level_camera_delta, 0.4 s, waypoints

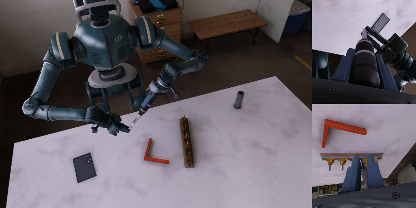R -196 955 749, 59 78 22, -39 4 92, 12. L -86 827 794, -61 76 -22, -49 -59 -64, 33. Base. Camera 1123, -4 72 69, 100 5 0

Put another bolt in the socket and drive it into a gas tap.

R471499490511522511504 L535495483505500490467 B500500500
